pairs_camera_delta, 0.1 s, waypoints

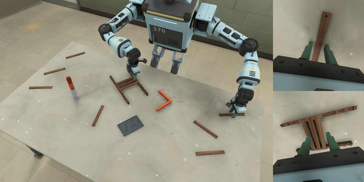R -26 -110 1417, -4 60 80, 49 71 -51, 46. L 653 155 1317, 0 65 76, -3 -76 65, 36. Base. Camera 1118, 0 -65 -76

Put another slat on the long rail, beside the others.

R: position x=-1 y=+0 z=+0 rotation rx=+0.1 ry=+0.0 rz=+0.2 | L: position x=+0 y=+0 z=+0 rotation rx=+0.4 ry=+0.1 rz=+0.4 grip=-33
